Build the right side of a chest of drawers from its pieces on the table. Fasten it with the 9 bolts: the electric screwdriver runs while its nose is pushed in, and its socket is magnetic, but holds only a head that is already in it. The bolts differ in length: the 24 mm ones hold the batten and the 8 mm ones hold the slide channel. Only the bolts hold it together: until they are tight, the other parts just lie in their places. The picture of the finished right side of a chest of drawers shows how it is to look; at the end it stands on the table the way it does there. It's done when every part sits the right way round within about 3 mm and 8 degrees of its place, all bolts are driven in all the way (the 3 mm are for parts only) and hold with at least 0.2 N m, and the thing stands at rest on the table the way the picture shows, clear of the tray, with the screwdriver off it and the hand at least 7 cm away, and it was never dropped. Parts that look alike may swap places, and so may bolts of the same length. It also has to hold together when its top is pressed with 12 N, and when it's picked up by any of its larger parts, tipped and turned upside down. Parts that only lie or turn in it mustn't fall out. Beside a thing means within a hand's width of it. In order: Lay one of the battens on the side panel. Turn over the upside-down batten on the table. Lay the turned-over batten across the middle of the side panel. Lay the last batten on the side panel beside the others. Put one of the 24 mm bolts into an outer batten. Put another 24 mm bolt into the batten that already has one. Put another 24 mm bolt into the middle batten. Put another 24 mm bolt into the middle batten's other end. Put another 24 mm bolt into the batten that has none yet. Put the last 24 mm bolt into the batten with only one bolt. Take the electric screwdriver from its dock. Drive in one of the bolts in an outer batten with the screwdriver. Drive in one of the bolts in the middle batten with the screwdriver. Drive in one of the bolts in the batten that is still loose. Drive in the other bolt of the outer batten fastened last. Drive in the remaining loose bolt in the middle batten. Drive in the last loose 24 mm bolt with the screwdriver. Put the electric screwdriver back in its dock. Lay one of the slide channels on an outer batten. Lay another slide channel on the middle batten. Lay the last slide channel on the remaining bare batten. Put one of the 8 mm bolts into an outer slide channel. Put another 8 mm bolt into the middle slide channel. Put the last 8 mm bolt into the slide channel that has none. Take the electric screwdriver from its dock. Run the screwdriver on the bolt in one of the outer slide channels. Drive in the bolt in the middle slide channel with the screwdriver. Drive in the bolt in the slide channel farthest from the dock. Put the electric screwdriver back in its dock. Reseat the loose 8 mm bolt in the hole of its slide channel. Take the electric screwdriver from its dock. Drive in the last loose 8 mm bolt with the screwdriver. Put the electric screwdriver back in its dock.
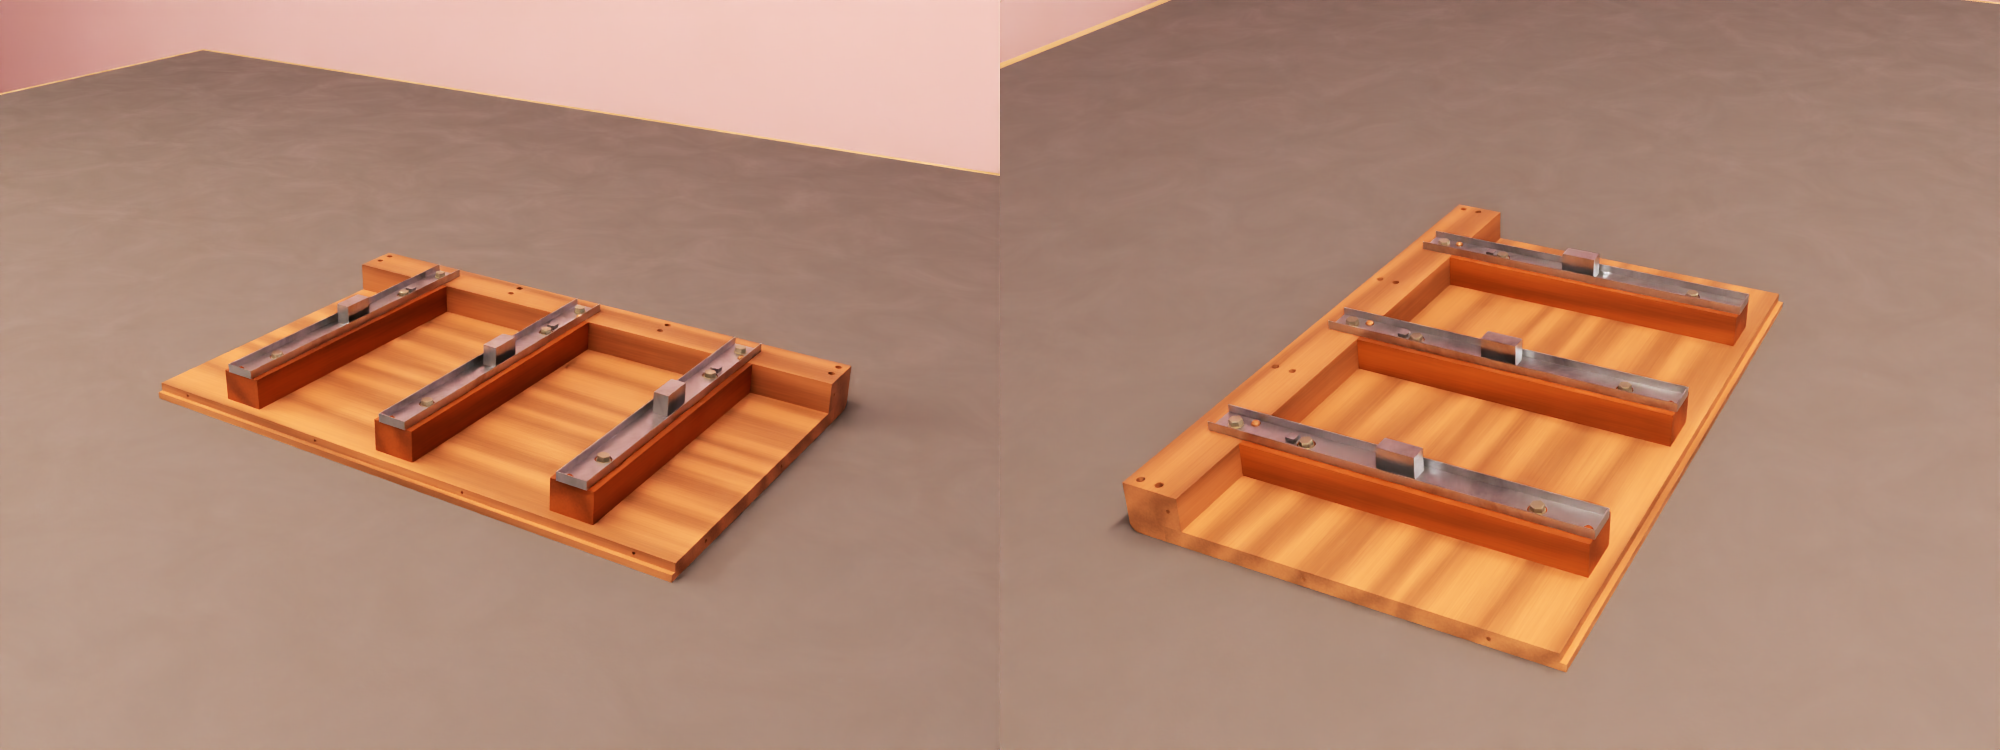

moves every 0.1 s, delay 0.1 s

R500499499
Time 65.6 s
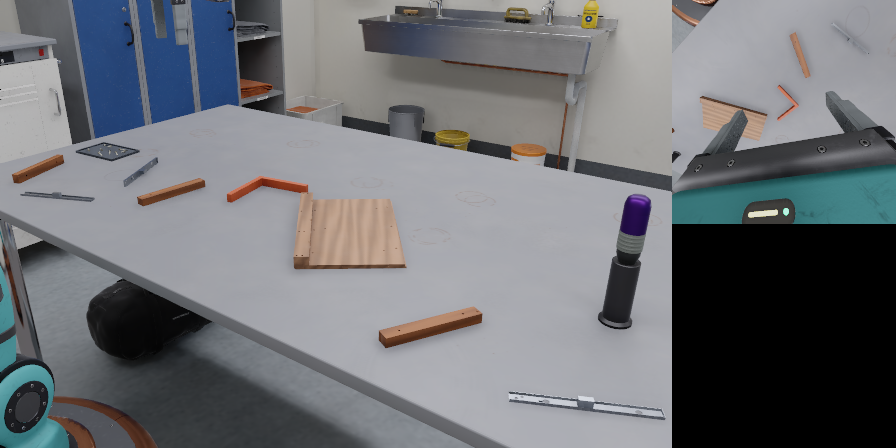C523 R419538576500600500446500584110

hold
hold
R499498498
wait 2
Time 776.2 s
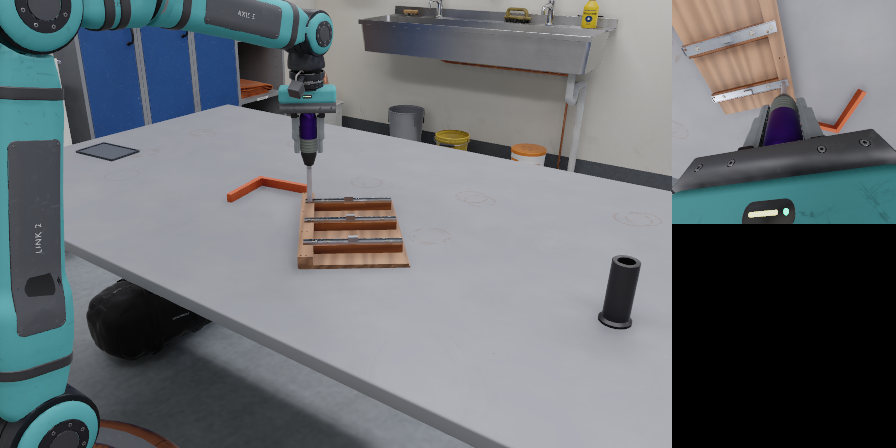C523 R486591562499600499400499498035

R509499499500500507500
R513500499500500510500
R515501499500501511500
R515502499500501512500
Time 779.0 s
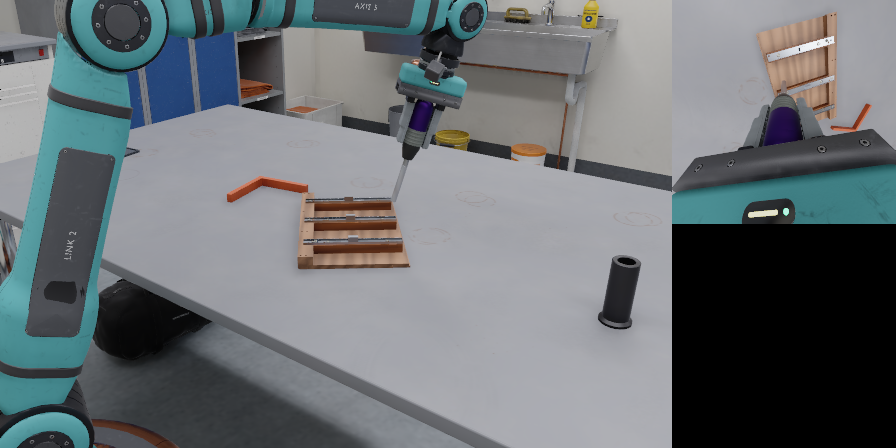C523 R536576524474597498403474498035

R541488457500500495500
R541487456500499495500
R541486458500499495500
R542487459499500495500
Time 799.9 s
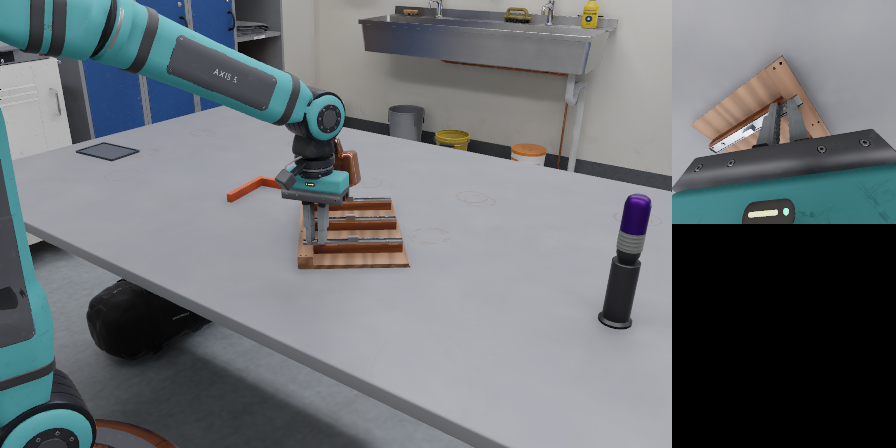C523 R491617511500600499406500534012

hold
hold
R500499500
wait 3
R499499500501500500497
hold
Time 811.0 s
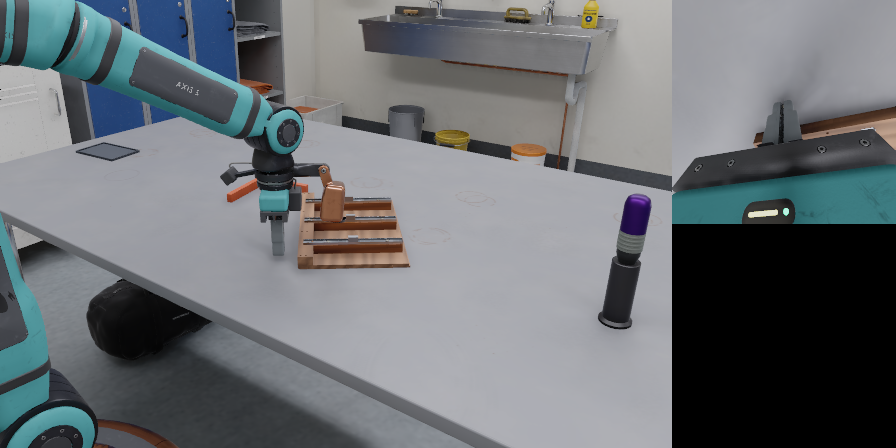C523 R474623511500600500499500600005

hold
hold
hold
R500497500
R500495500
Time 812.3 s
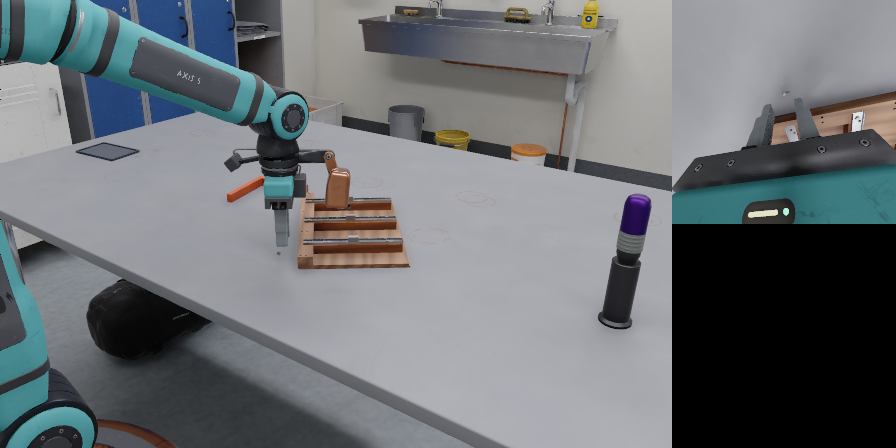C523 R476617511499600500500500600030

hold
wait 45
R499498499
R499495499
R499490500
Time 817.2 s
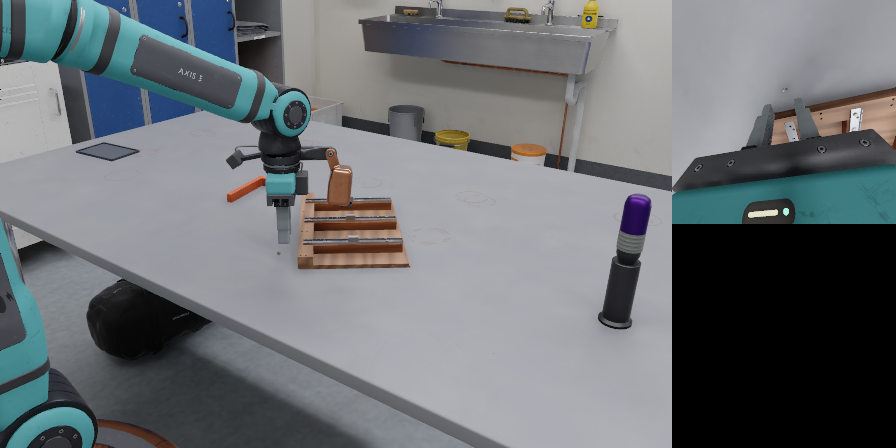C523 R477616511499600499500501600030

R500481500501499500500
R500472500502498500500
R500472499505491499500
R500479499509484499500
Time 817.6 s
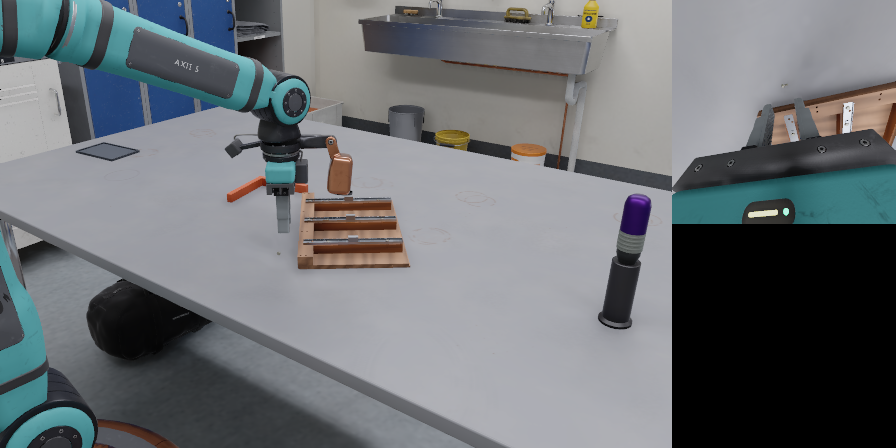C523 R477609511500600501498499600030

R499491499513476498500
R498499499517470497500
R498503499519467494500
R498504499520467492482
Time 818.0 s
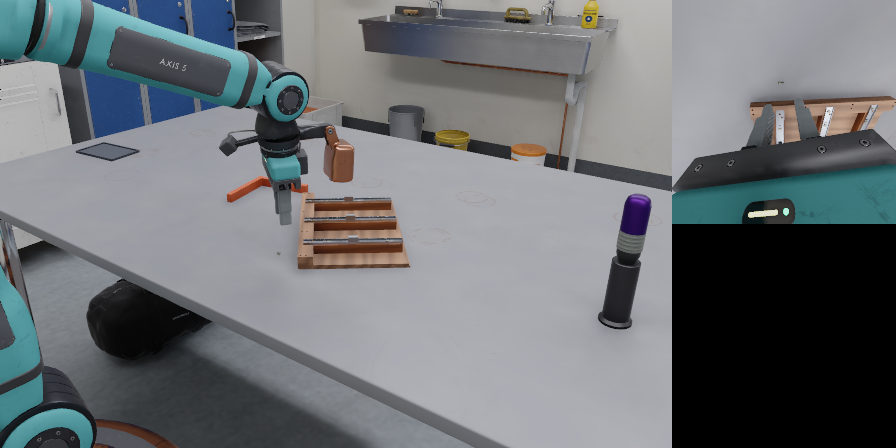C523 R477606511499599517469484594030

R497504499519468490500
R497504499519468489500
R497504498519468487500
R496504497520469485500
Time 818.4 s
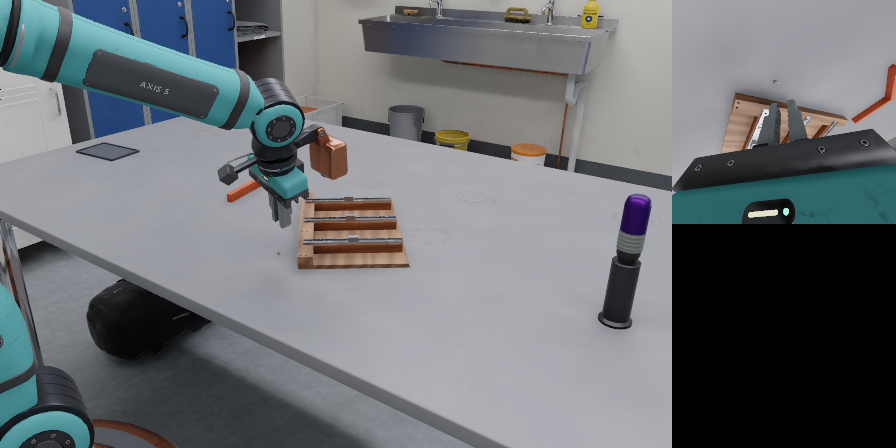C523 R476608511499592538433471568012

R496504497520470483500
R496504497520471481500
R496505497519472480500
R496505497519474479500
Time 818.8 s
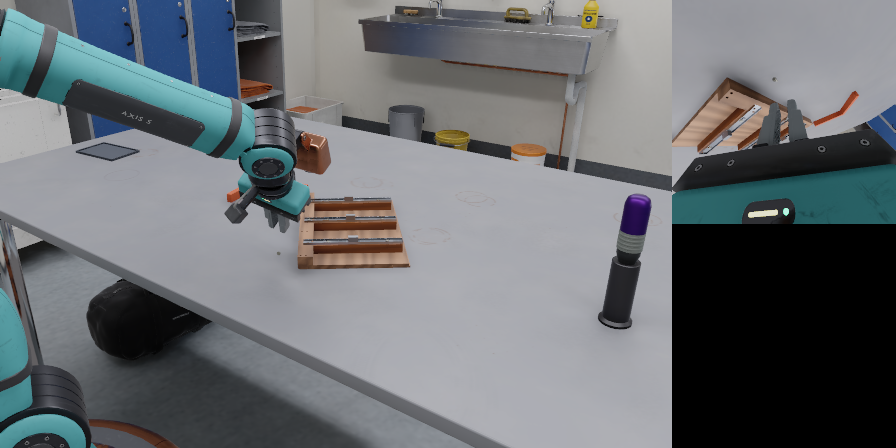C523 R475609511499582557411474537012

R497505497517477479500
R497506497515481481500
R498510497511487486500
R499514498506493492500
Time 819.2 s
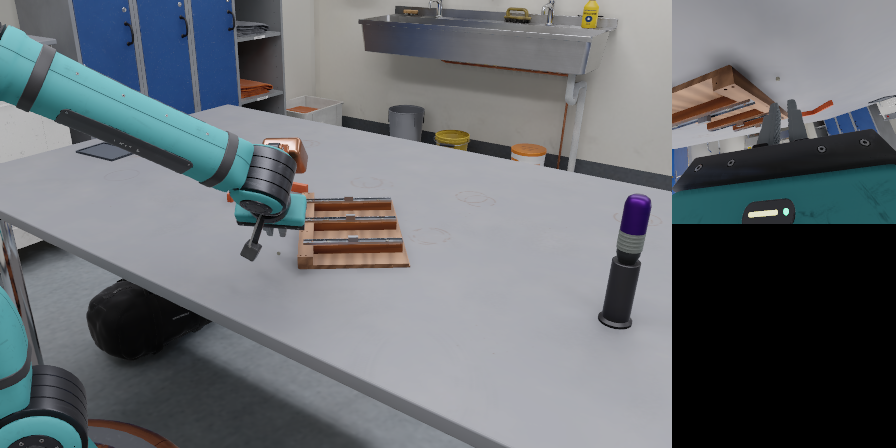C523 R473612510499567574400496503012

R499515499
R499511500
R499507500
hold
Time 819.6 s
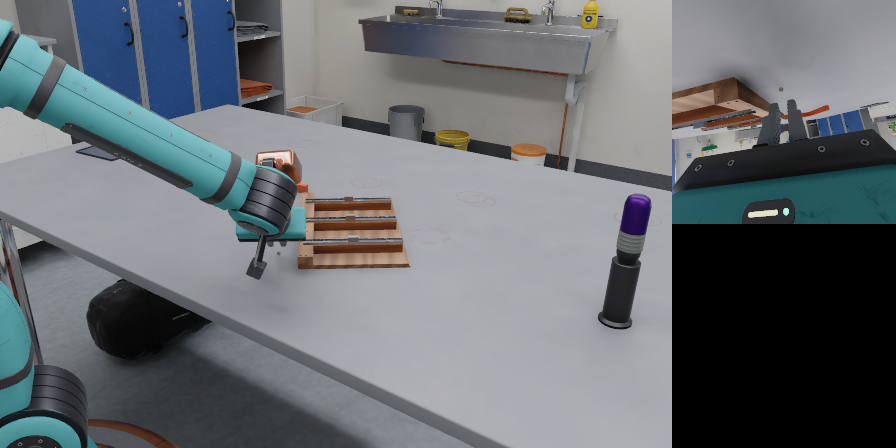C523 R473616509499565576400500499012

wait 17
R499499500
R499501502
R500503503
R500504504
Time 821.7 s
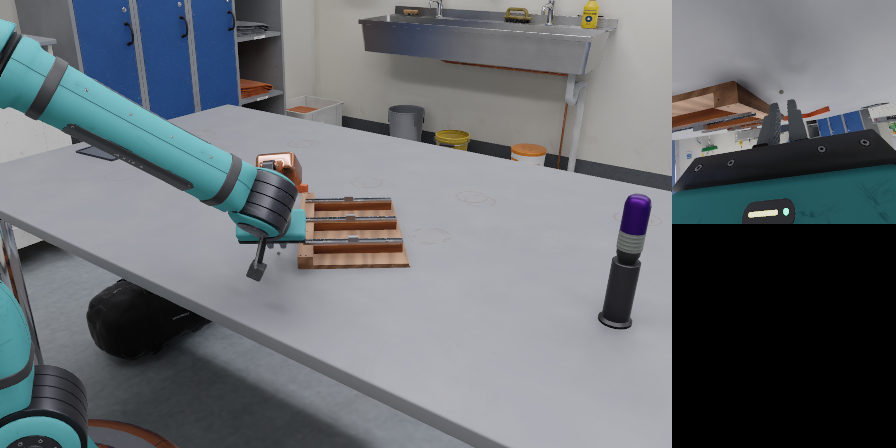C523 R473617510499565576400500499012

R500504505501499500500
R499503505
R500504505
R500504504
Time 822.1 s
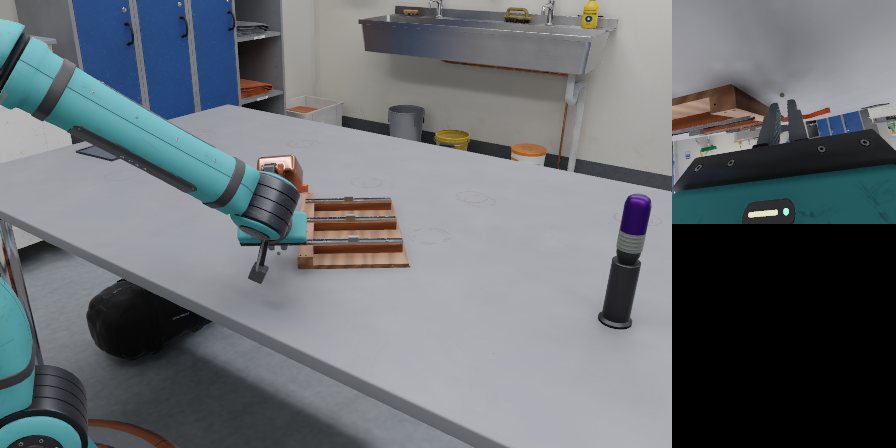C523 R473619511499565576400500498012

R500505503
R499505502
R499504501
R499503501
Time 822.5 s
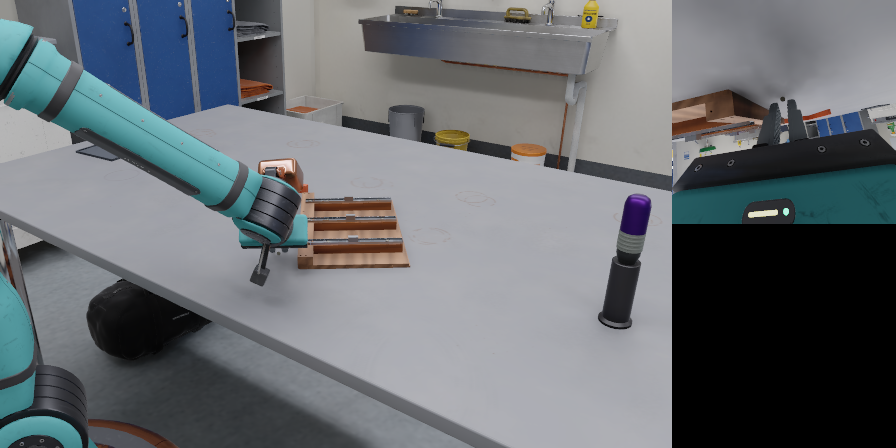C523 R473621513499564576400500498012

R499503500
R499503500
hold
hold
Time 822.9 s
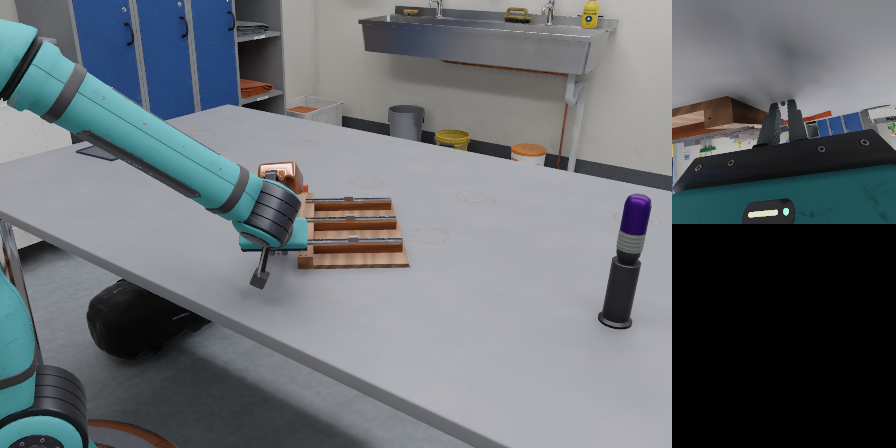C523 R473622513499564577400500498012

hold
R499500500499500500488
hold
hold
R499500500500500500500
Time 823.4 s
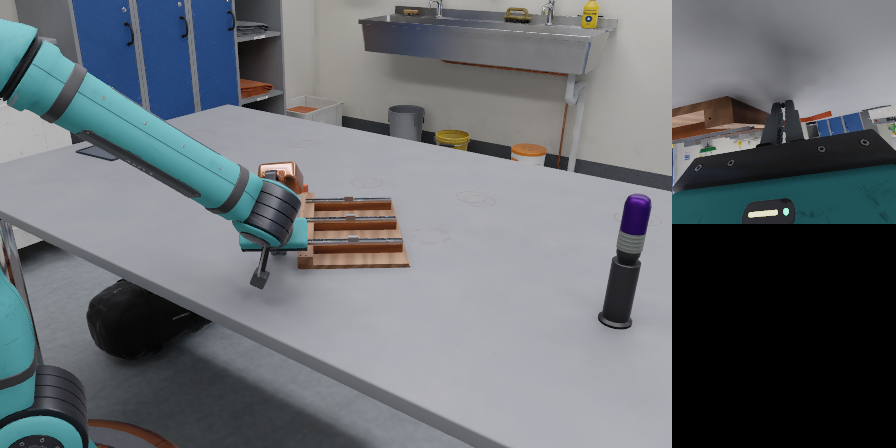C523 R473623513499565576400500498006

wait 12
R499496500
R499492500
R500482499499501501500
R501475499498503503500
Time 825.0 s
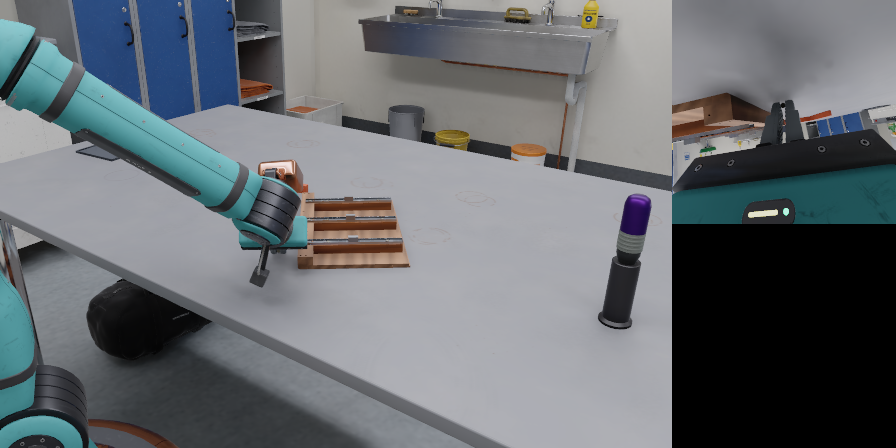C523 R473621513499565576400500498006

R504475499493508508500
R506482500489513514500
R508488500485519518500
R509493500483523520500
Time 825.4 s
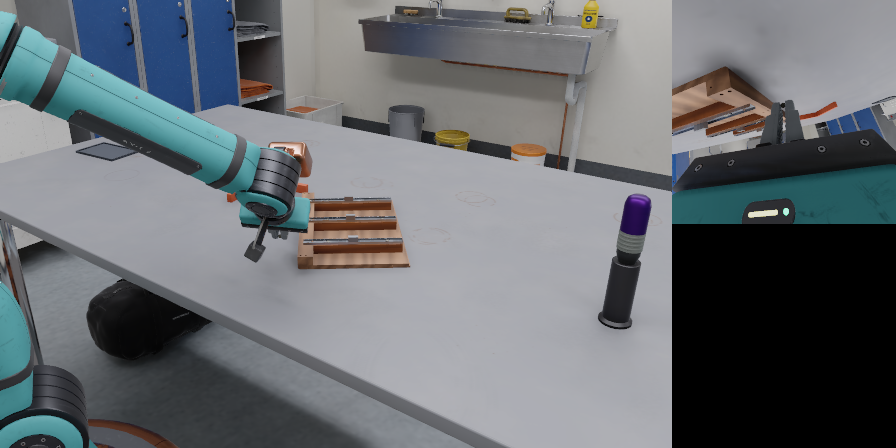C523 R475614513499571570401489510006

R509494499482525519500
R509495499481527519500
R509494499481528517500
R509495499481529516500
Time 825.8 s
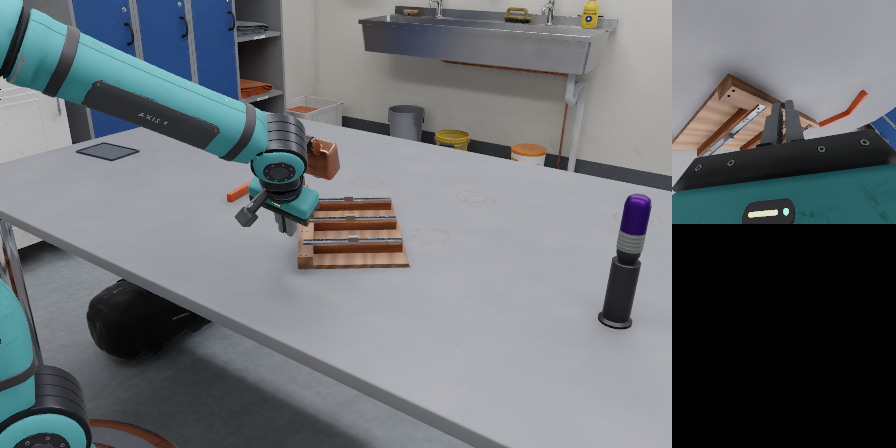C523 R478613513499583556411473538006

R509495499481530514500
R509495499481531512500
R509494499481532510500
R509495498481532509500
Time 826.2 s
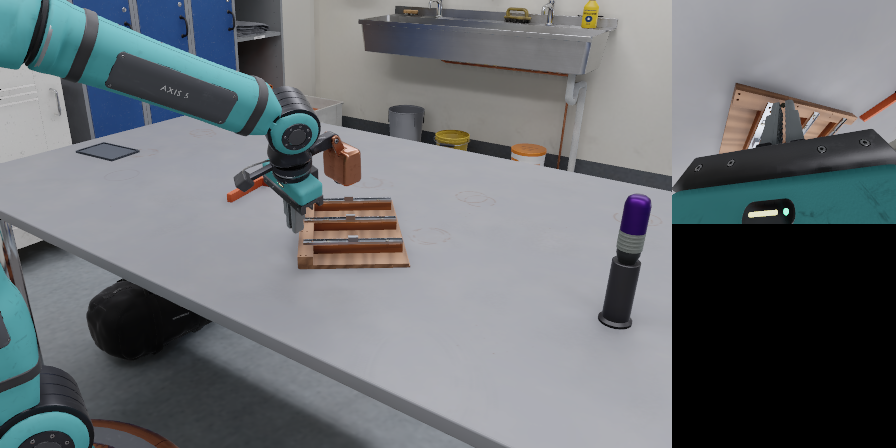C523 R482611512499593536437472572006

R509495498482532507500
R509495498482532505500
R507496498483530503500
R507499497485526502500
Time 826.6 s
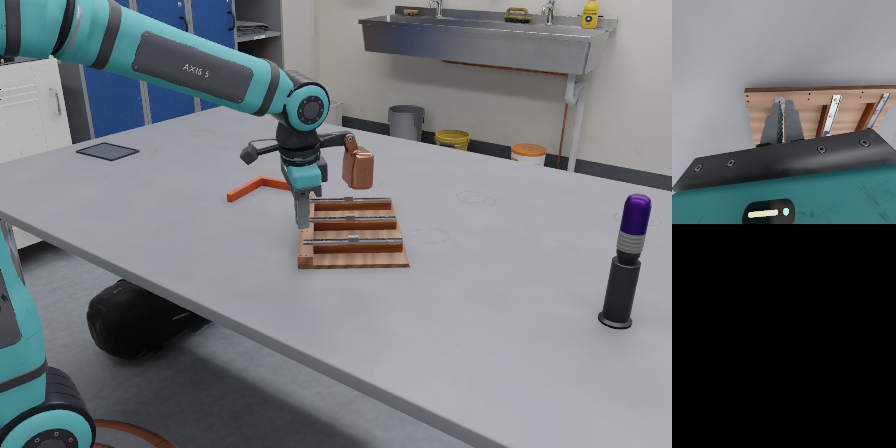C523 R485610512500599515472486595006

R504505498489518501500
R503511498494510501500
R500513499497504500500
R499511499
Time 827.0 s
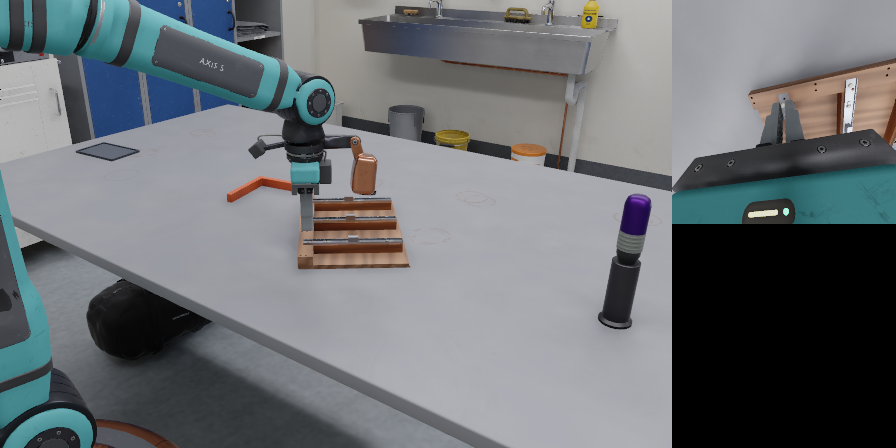C523 R487612511500600500498500600006

R499506500
hold
hold
hold
hold
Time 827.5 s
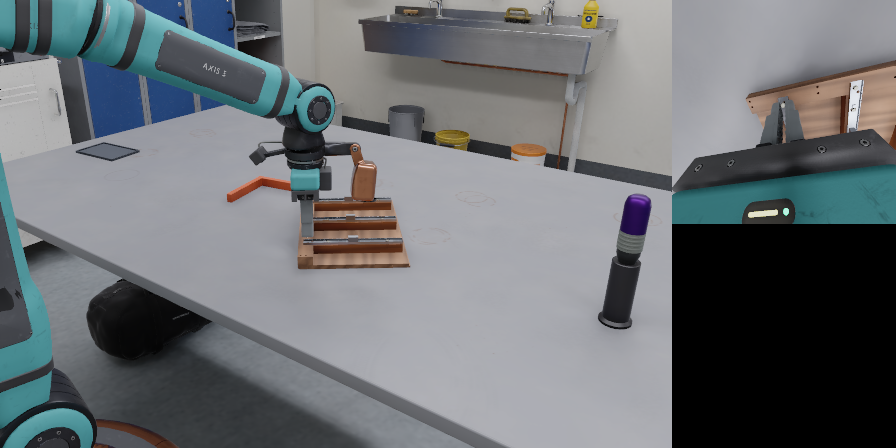C523 R487614511500600499498501600006

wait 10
R499501499
R499503500500501501500
R499504500
R500504500
hold
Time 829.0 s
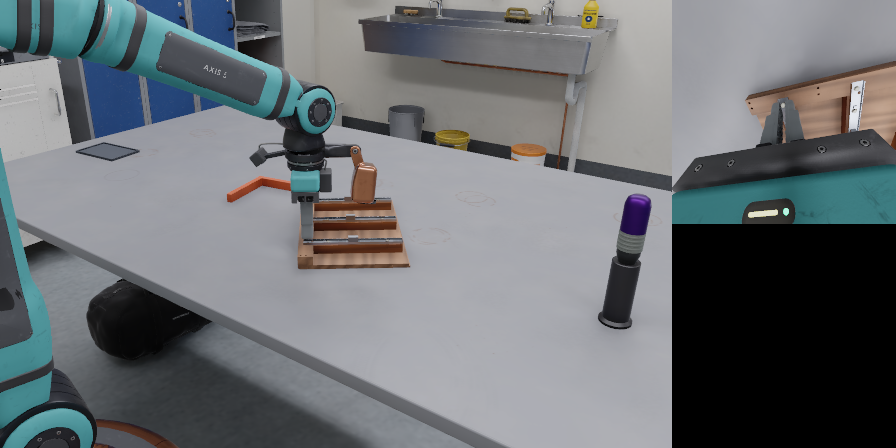C523 R487615511499600499499501600006

R500502499
hold
R500501500
R501501500
